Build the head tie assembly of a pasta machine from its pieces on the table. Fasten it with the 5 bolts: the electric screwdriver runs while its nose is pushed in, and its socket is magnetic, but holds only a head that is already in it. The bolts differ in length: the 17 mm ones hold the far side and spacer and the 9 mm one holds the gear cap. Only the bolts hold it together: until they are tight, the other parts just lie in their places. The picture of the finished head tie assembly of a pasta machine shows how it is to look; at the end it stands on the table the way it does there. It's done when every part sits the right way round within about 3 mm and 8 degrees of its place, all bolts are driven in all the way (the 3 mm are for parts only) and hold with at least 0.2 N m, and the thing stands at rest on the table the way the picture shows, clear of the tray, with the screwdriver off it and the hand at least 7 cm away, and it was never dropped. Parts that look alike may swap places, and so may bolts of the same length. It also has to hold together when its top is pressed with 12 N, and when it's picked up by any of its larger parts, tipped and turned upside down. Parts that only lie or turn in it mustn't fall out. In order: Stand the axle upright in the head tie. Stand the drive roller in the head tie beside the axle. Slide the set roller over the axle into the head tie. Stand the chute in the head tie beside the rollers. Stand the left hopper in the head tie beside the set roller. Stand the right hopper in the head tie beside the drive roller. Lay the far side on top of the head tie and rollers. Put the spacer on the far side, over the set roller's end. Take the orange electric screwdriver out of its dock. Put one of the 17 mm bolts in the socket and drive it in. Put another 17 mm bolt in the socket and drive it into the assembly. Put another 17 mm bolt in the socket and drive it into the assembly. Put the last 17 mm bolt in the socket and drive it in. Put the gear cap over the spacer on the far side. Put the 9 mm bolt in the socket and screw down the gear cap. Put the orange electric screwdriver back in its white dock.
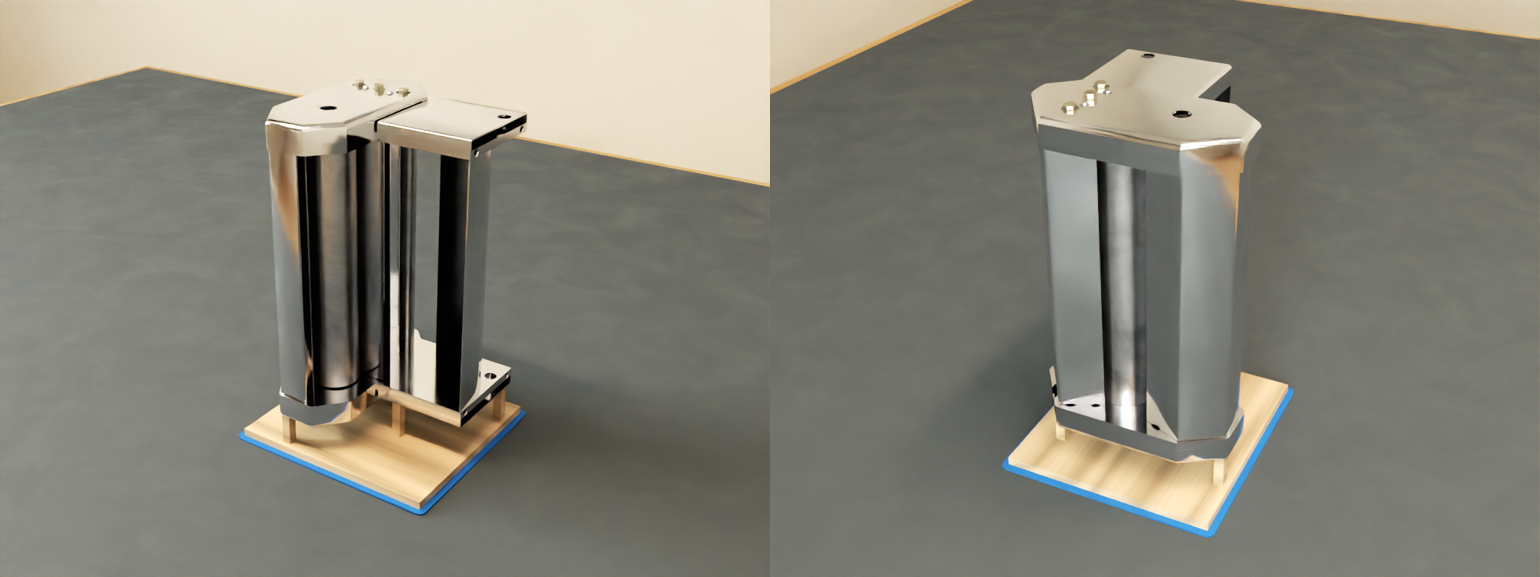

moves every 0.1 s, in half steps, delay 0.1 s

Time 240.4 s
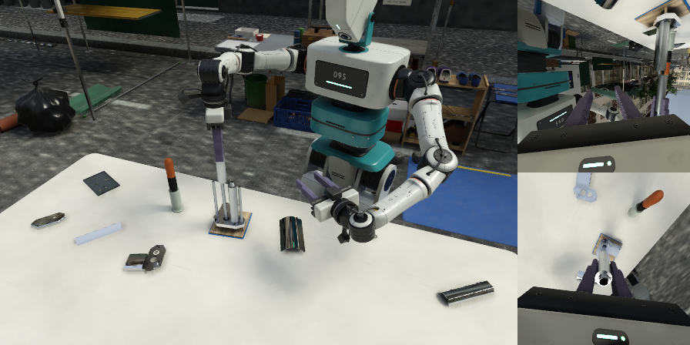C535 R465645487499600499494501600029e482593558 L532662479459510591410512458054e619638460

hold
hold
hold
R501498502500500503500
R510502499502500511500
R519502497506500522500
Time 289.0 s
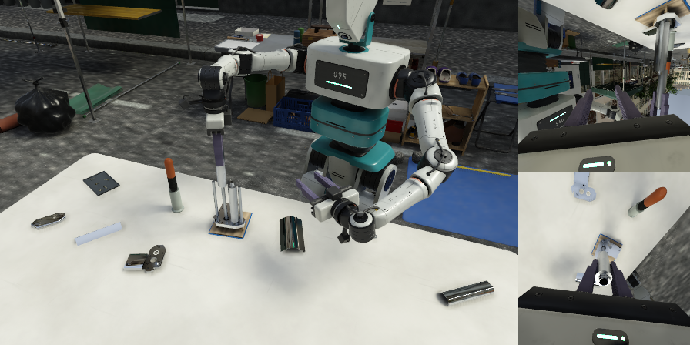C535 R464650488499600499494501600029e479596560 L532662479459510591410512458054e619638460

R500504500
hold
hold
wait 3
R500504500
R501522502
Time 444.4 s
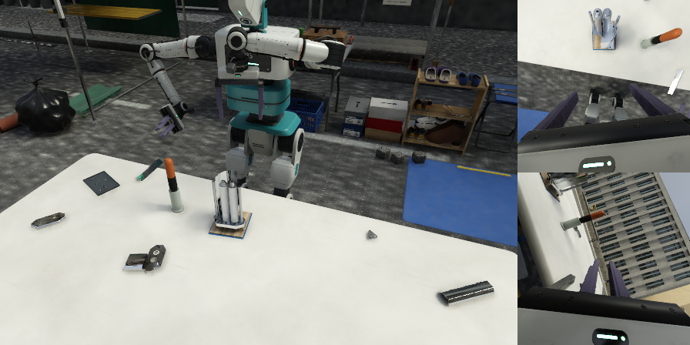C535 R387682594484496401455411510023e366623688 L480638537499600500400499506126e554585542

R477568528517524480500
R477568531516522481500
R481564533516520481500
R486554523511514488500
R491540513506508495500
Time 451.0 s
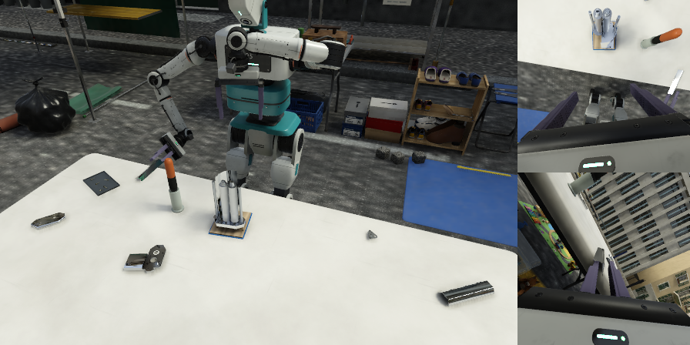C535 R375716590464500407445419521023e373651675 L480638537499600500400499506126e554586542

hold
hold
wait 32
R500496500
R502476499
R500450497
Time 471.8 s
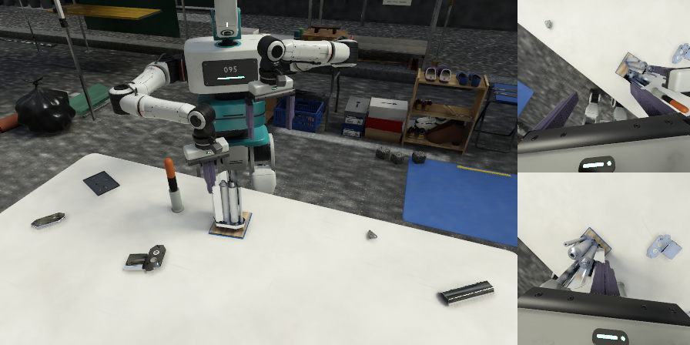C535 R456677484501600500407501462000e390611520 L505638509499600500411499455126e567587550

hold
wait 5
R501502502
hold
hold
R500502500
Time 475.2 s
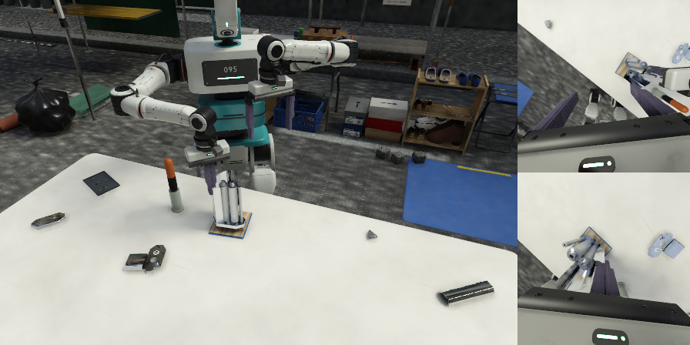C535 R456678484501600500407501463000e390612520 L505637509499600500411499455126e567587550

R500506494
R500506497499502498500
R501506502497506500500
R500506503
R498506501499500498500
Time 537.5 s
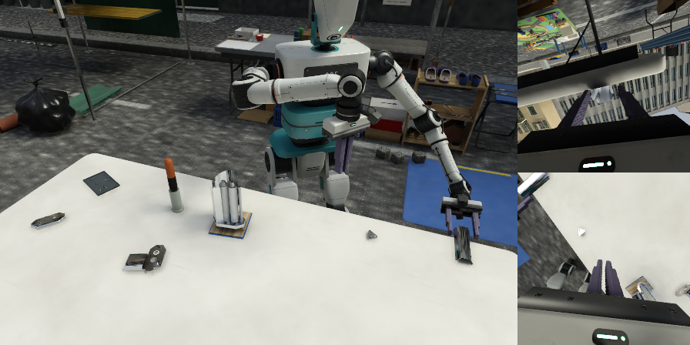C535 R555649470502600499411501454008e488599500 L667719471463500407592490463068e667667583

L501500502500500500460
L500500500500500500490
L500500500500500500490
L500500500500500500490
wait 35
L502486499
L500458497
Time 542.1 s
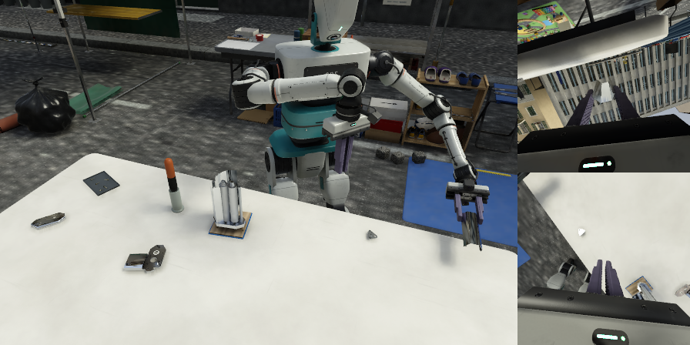C535 R555649470502600499411501454008e488599500 L665697468463500407593490464048e678657593

L467408462
L466410461
L463412463
L462416462
L459422456
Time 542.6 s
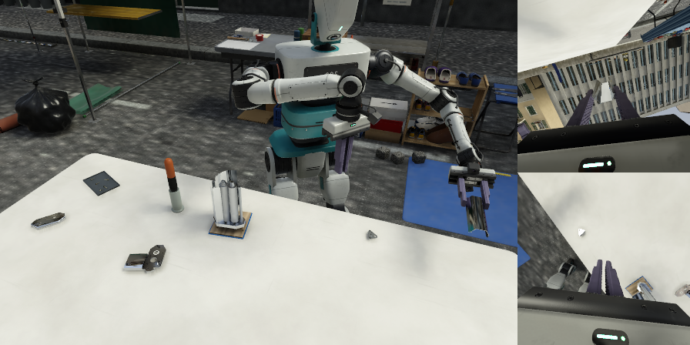C535 R555649470502600499411501454008e488599500 L656672458463500407593490463048e683649592

L456424456
L456424456
L459426459
L464428462
L471438470
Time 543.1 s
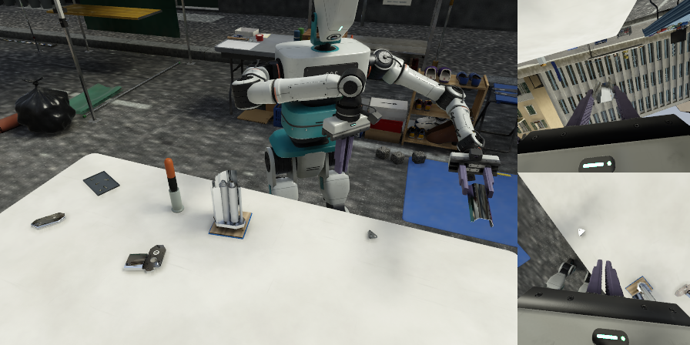C535 R555649470502600499411501454008e488599500 L644651445463500407592490463048e683643582

L482452476
L491470484
L498488494
L500496500
hold
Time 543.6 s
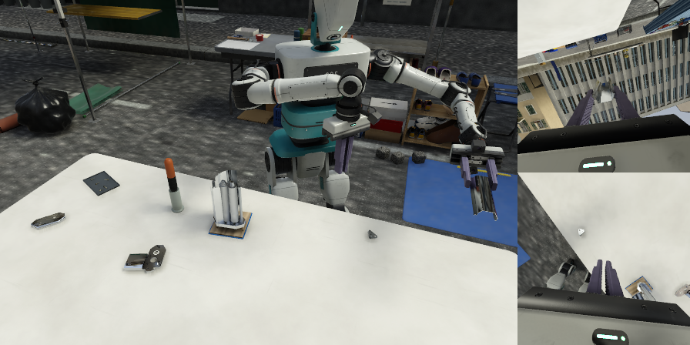C535 R555649470502600499411501454008e488599500 L641642441463500407592490463048e684636576

hold
hold
R497500500 L497500497 B499500496
R492500499500502500500 L489500494500502500500 B497500490
R482500500500504500500 L477498488500504500500 B494500482
R473500502500506500500 L466498485500506500500 B491500474
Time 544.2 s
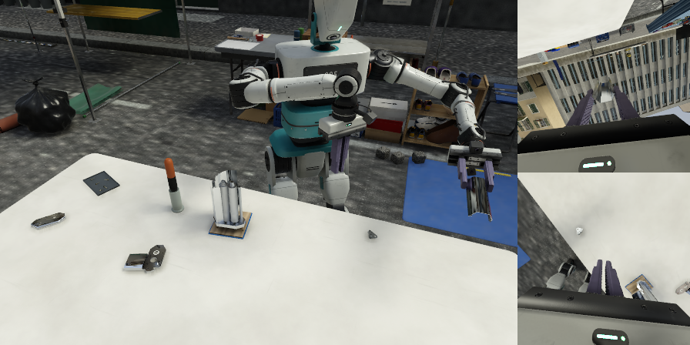C535 R551649471501600499410501457008e486599502 L636642439460500408591490460048e683636574

R469500503500506500500 L460498484500506500500 B488500466
R467500502500506500500 L460500484500506500500 B486501459
R471498504500506500500 L461498486500506500500 B484501453
R474498504500506500500 L464500489500506500500 B482501447
R474500507500506500500 L464498492498506501500 B480501441
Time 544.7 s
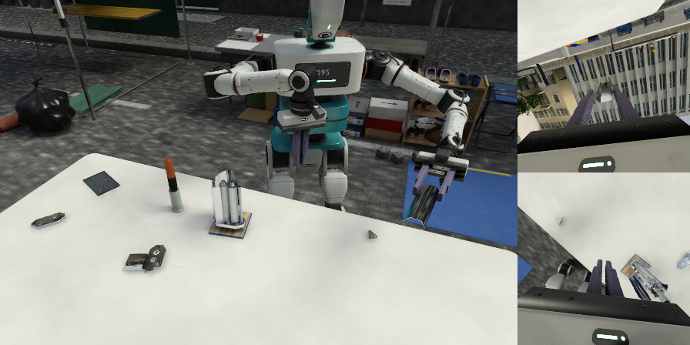C535 R522649482501600499403501477008e465599521 L598642432441500419581490442048e672635556

R475500508500506500500 L466500495500504500500 B478501436
R478500508500504500500 L468498496500504500500 B477501432
R481498509500504500500 L472498498 B476502428
R484500509500504500500 L476500500500504500500e487492488 B475502424
R487500509500504500500 L480500501 B474502422
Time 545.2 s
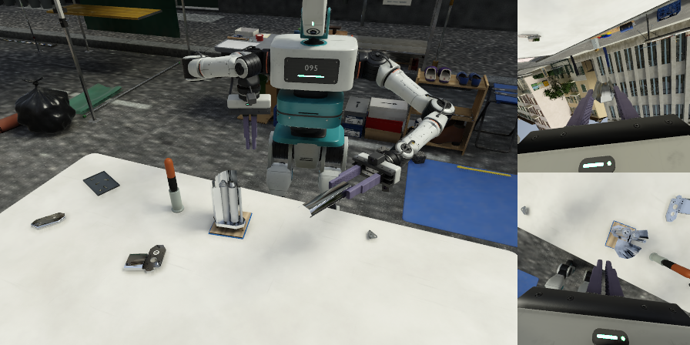C535 R485649510501600498400501508008e441600562 L542642439420500440559490420048e650635536

R488500508 L483498504500502500500 B473502420
R492498507 L488498505 B473502419
R497498505500502500500 L494498502498502501500 B473502419
B473502420
R502500499 L502500499500500500500 B473502422
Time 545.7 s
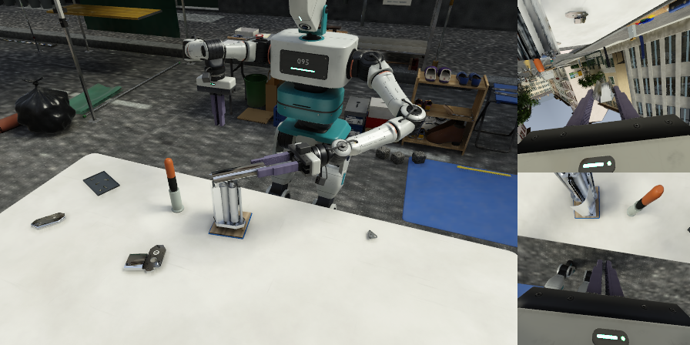C535 R457649552501600498409502541008e431600616 L488642467404499471529490405048e621634523

R505500496 L506498498500498500500 B474502424
R505500493503498500500 L510498496500498500500 B475502426
R505500490 L513502494500498500500 B477501430
R506500489500496500500 L515502490500498500500 B478501435
R507500486 L518500484500496500500 B480501439
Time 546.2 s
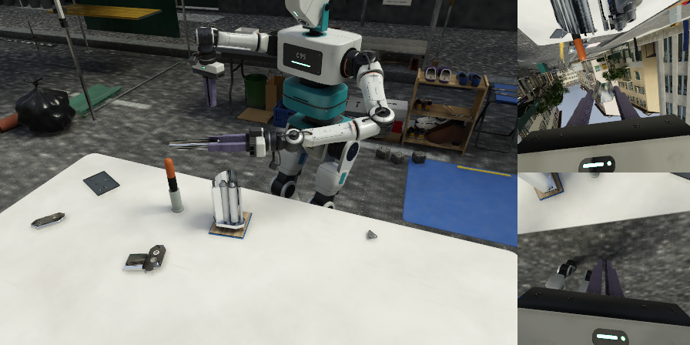C535 R446649594500600498423501564008e440600663 L453642504400500497503490401048e596635520

R508500482500496500500 L521498482500496500500 B481501444
R509500479500496500500 L523500480500496500500 B483501451
R509500477500494500500 L524500476500496500500 B486501458
R509500474501494502500 L526500472501494502500 B488500464
R508500472501494502500 L525500471501494502500 B490500471
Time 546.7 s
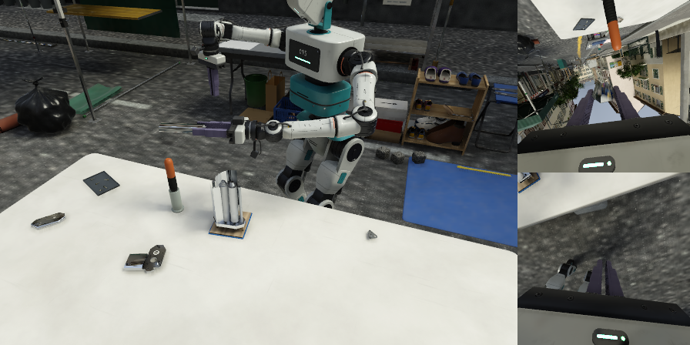C535 R447649618500600498433502575008e454600690 L440642528401500513487490401048e582635522

R506500474500494500500 L526500472498494501500 B493500479
R508500469500494500500 L531500468498494501500 B496500487
R509500468500494500500 L531500465500494500500
R509500471500494500500 L528500468500494500500 B504500499
R506500476500494500500 L522500476500496500500 B514500500
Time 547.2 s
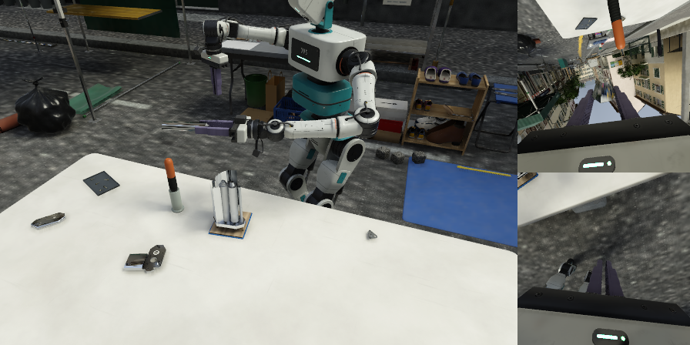C535 R450649619500600498433501574008e461599692 L443642528401500512488490401048e584636522

R501502486 L509502487500498500500 B524500500
R496504493 L501504492 B534500500
L500502497 B542500500
B550500500
B556500500
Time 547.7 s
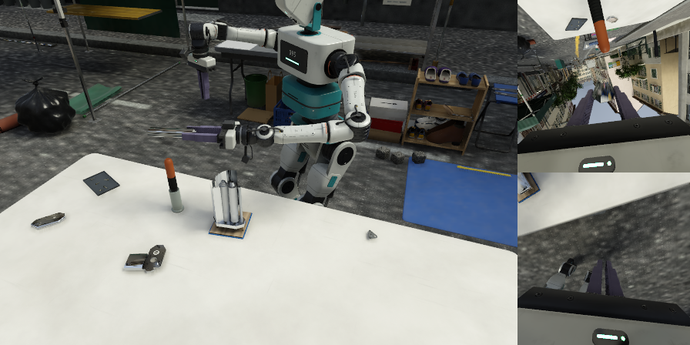C535 R435649608500600498432501573008e448599681 L431642517401500510490490401048e575636515

B561500500
B564500500
L500500500501498502500 B565500499
L498500501 B565500499
L498500501500500500500 B564500500
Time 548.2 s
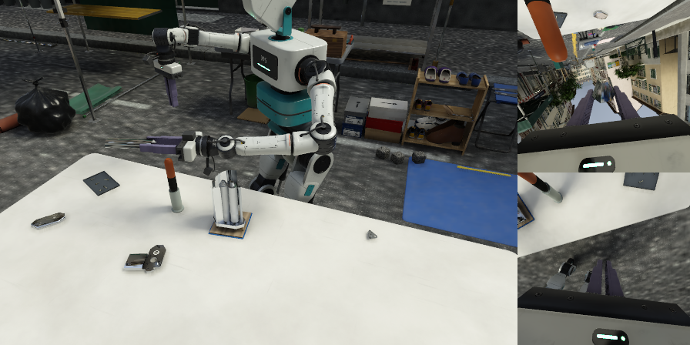C535 R404649591500600499432501573008e418599665 L400642501400500510490490401048e545636498

L500498500 B560500500
B555500500
B549500500
R503498500 B541500500
B533500500
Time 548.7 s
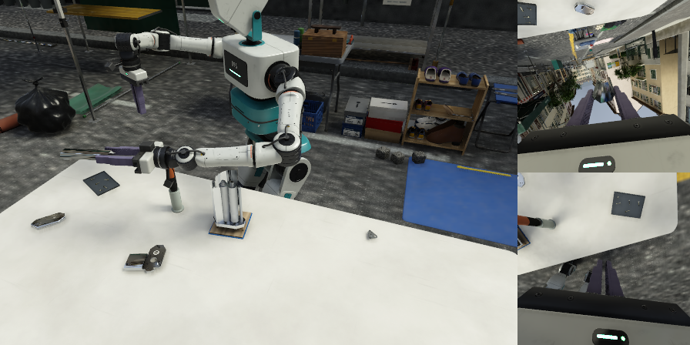C535 R377649576500600499432501573008e390599649 L372642486401500510490490401048e516636483

B523500500
B513500500
B504500502
R505498496498498501500 L509496495 B502500509
R507500483498496501500 L521498482500496500500 B504500520
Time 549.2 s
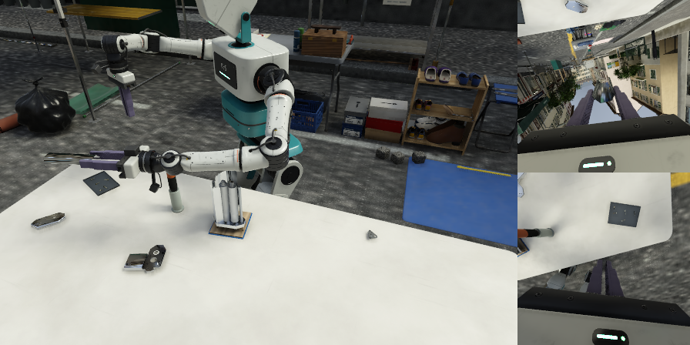C535 R370649571500600498431501573008e380599644 L365642481400500510491490401048e507636477

R511502467500492500500 L534502466500492500500 B507500532
R514502458502490499500 L543502458501492502500 B509500544
R518500460501490502500 L548500458500492503500 B511501554
R521498463500490503500 L548498467498492501500 B513501561
R518498469500492500500 L542498475500492500500 B514501567
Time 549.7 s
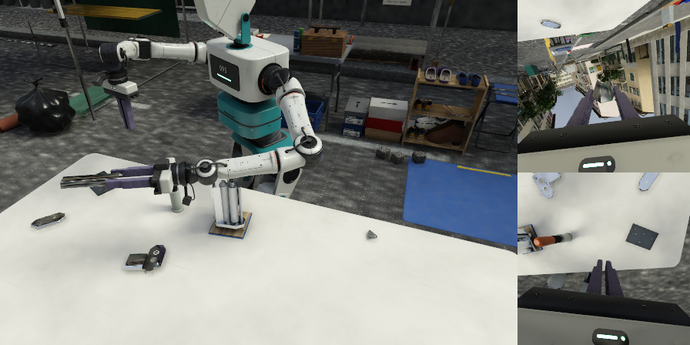C535 R379649540500600499416501554008e377599618 L396642451401499486514490401048e531637479

R514500477500494500500 L534498481500492500500 B515501572
R514500483498496501500 L528500486500494500500 B515501574
R511500488 L519500491 B515501575
R503500495500498500500 B515501573
R500500500 L500500500 B514501569
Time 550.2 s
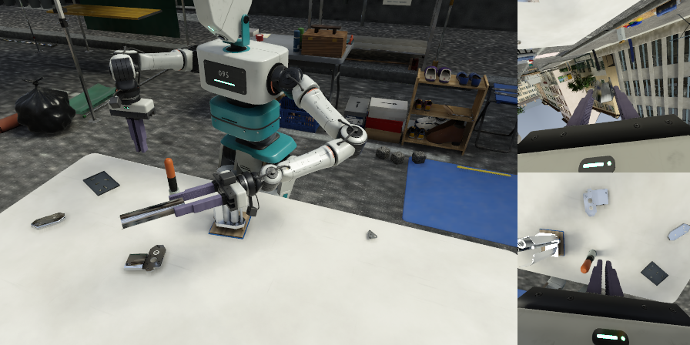C535 R401649501501600499403501524008e377598575 L446642423411500455545490411048e566636493

R494500505499502498500 L487500503 B513501564
R486500512499504498500 L477498504498502501500 B512500557
R479500513500506500500 L466498503498504501500 B510500548
R472500516500508500500 L456498504500508500500 B507500537
R469500519500508500500 L449500502500508500500 B505500526
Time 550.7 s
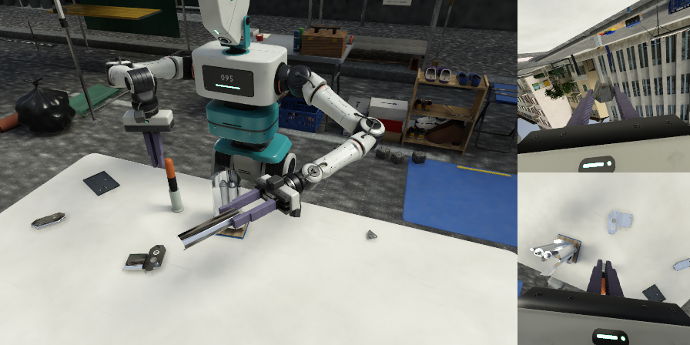C535 R419649481501600499400501506008e381598545 L477642413421499438561490422048e583638507

R464500523500508500500 L442498503500508500500 B503500514
R461500523500510500500 L437500504500510500500
R465500520499508498500 L443500504500508500500
R476498515500506500500 L461498504500506500500
R488500508 L481500503
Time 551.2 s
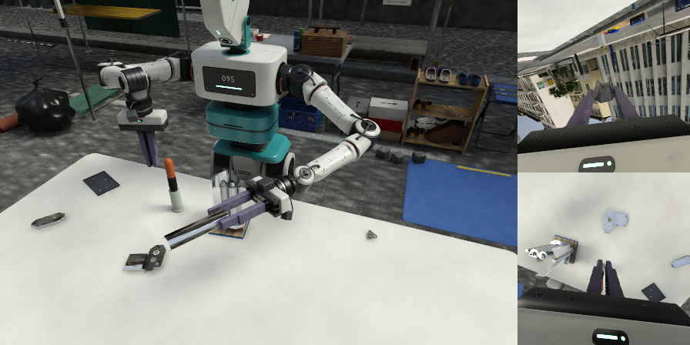C535 R413649483501600498401501510008e374599545 L468642412419500442558490419048e579637503

R497500503
L499500498
hold
L498500501
R498500501 L498500501
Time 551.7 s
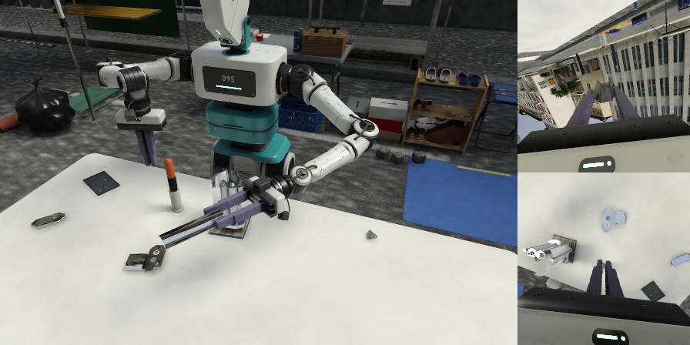C535 R412649484501600499401501511008e373599546 L467642412418500443557490419048e577637501

hold
R500500500 L500500500
R502500499
hold
L502502506503498500500
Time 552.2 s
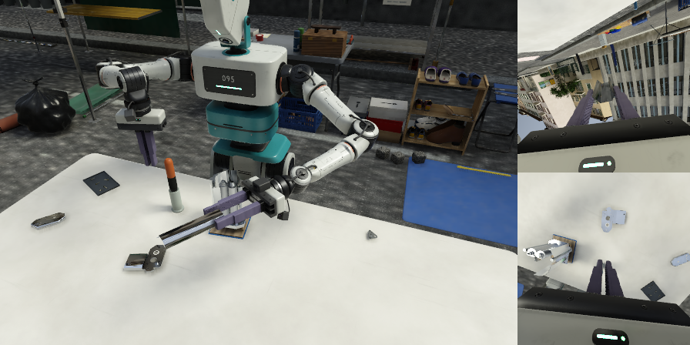C535 R412649484501600499401501511008e373599546 L467642412418500443557490419048e577637502

L507512520513492497500
L510522533523484493500
L514526538528482489500
L516528537529482491500
L519528534529482491500
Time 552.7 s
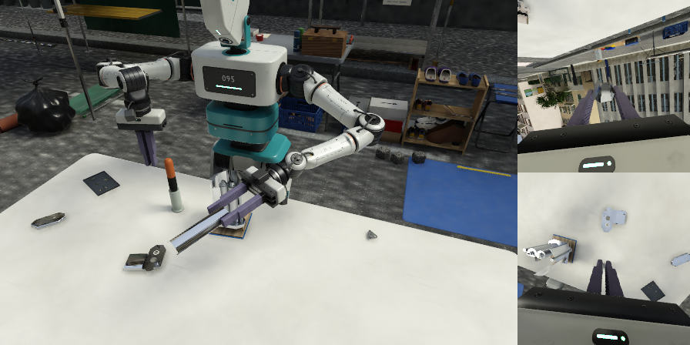C535 R412649484501600499401501511008e373599546 L469647420426515434567500425048e582633504

L519526534529484491500
L520526535529484491500
L519526534529482491500
L518524532529482491500
L518520532529482491500
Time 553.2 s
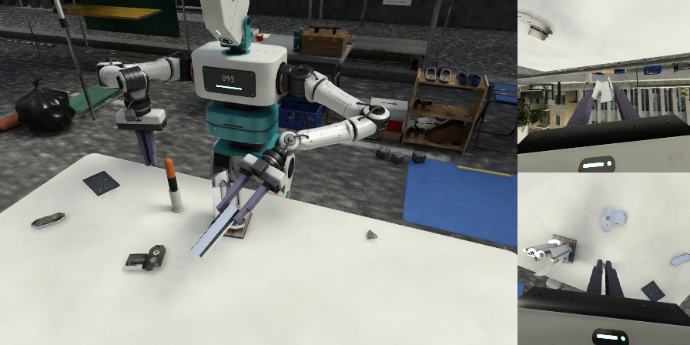C535 R412649484501600499401501511008e373599546 L475654430441540430579513440048e585626504

L518522532529482491500
L518524532529482491500
L518524532529482491500
L515524532529482491500
L515522532529482491500
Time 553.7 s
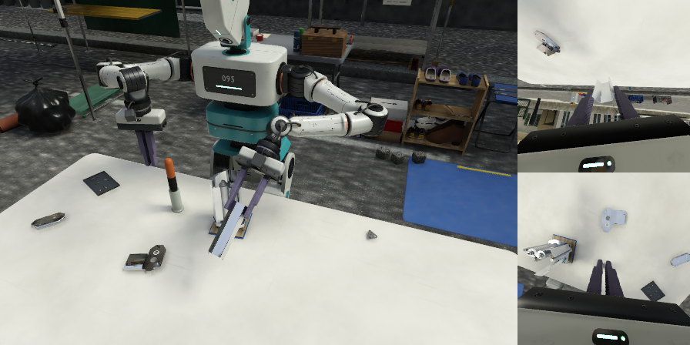C535 R412649484501600499401501511008e373599546 L480661439457564436590520460048e582622501

L515520532529482491500
L515518532529480491500
L513518534529480491500
L512518535528482489500
L510516536528482489500
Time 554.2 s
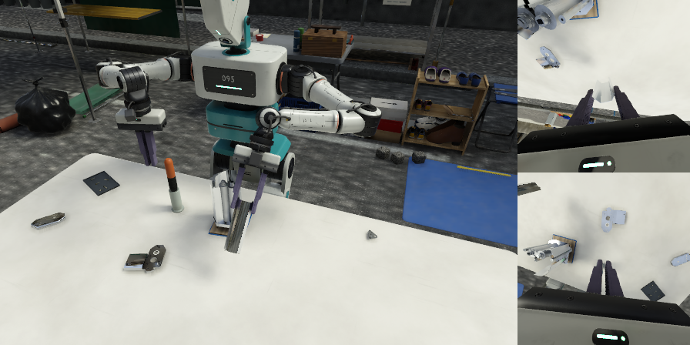C535 R412649484501600499401501511008e373599546 L484666449474583451597520484048e575620496

L509516537529482491500
L507518536529482491500
L505518536528482492500
L501518538528482492500
L501516541529482491500
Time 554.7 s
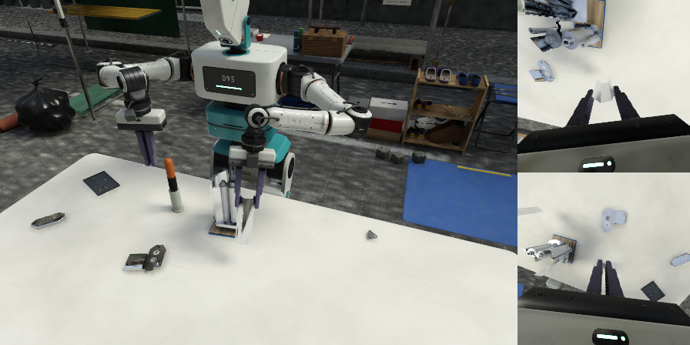C535 R412649484501600499401501511008e373599546 L486670459489596473599513505048e567620492

L497514542529482491500
L493512543529482491500
L487512549526484491500
L478514557516488494500
L473516558507494496500
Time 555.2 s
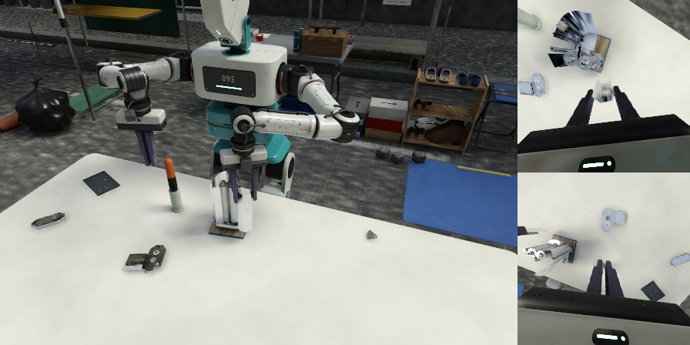C535 R412649484501600499401501511008e373599546 L483674472500600498597501524048e557621488

L474512546
L478508532
L489504518
hold
L502500499501500502500
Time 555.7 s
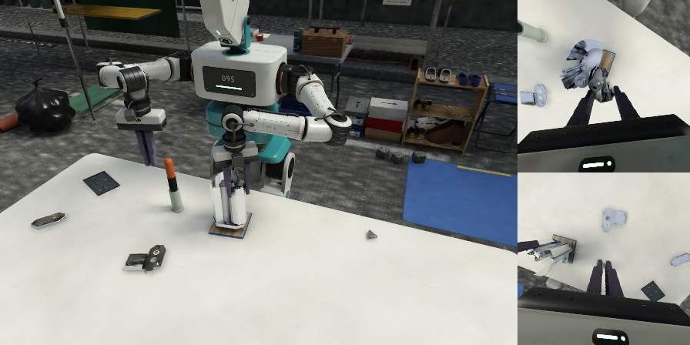C535 R412649484501600499401501511008e373599546 L478676482501600499597499525048e551623487

hold
hold
hold
L500498500
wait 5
L498500501
L496502501
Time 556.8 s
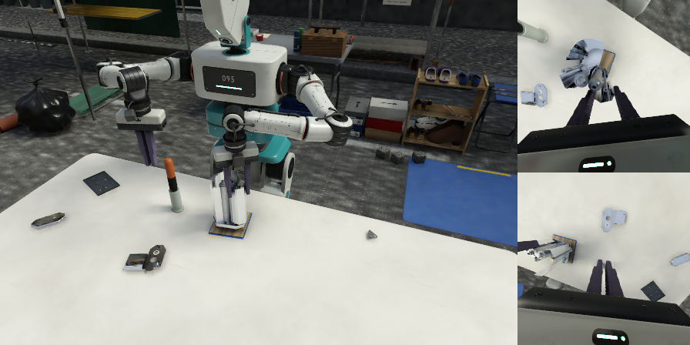C535 R412649484501600499401501511008e373599546 L478676481501600500597499525048e552623487

L493504501
L491504502
L491504505
hold
hold
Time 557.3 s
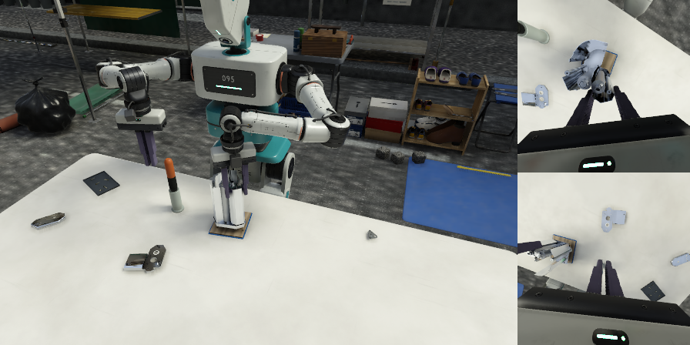C535 R412649484501600499401501511008e373599546 L476677482501600500597499525048e550623487

L500500500
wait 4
L500500500
L500504500e502494499
L501506502500498500500
L500506500
L500508500
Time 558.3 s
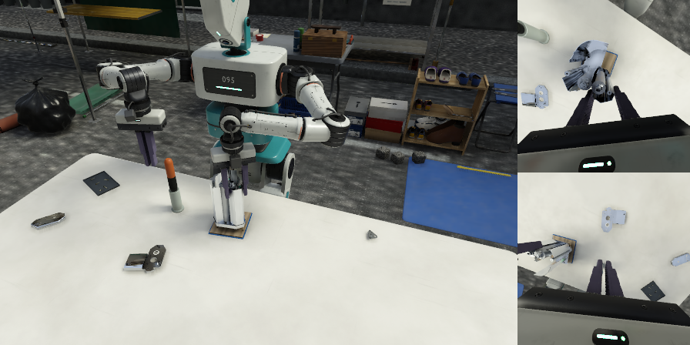C535 R412649484501600499401501511008e373600546 L476678482500600500597500526048e550623486

hold
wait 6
L498506501500502500500
L497504503500504500500
L497504505500504500500
L497502505
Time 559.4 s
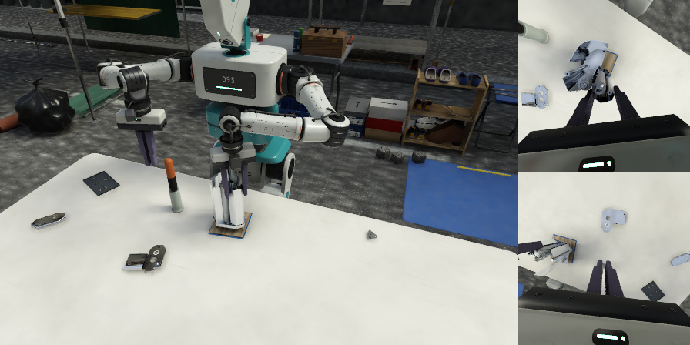C535 R412649484501600499401501511008e373600546 L476678482501600500597499525048e550623486

L498502504501498502500
L500502503501494502500
L500502503500494500500
L503502503
L501500502501502502500
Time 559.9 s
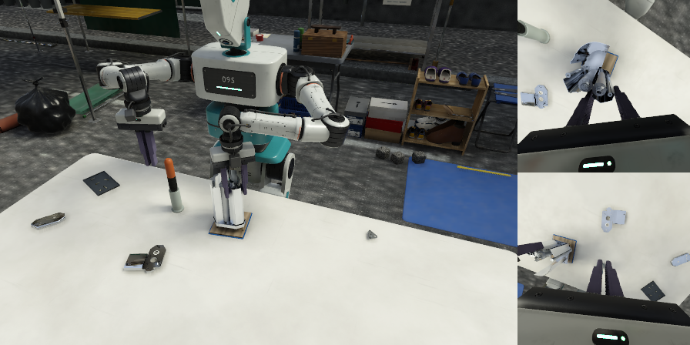C535 R412649484501600499401501511008e373600546 L475678483501600499596499527048e550623486

L502502499503506500500
L502502496502506499500
L502500496500504500500
L502500496500498500500
L500500494499492498500
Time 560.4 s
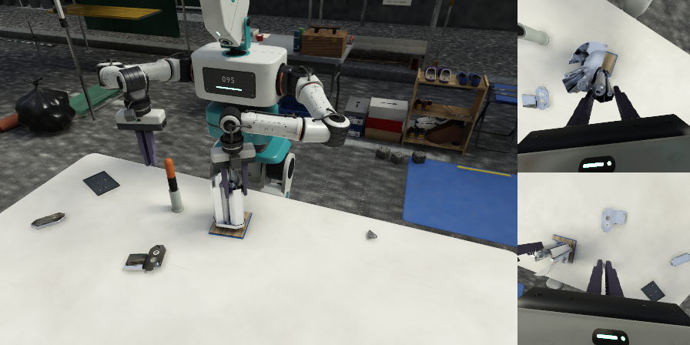C535 R412649484501600499401501511008e373600546 L476678483500600500597500524048e550623486

hold
hold
hold
L500500500499504498500
L500500503499506498500
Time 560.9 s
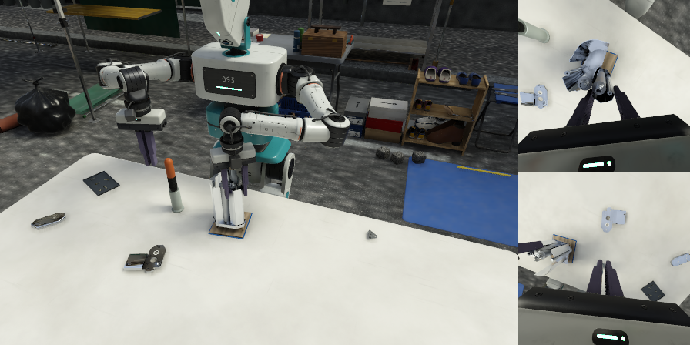C535 R412649484501600499401501511008e373600546 L476678482501600500596499526048e550623486

L500500503500500500500
hold
hold
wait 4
L498504501500502500500
L498506501
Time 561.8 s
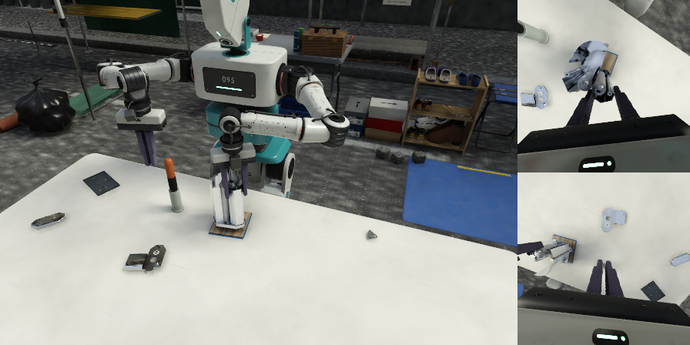C535 R412649484501600499401501511008e373600546 L476678482501600500597499526048e550623486

L498506501500498500500
L500504500501494502500
L500504500501498502500
hold
L498504501500502500500
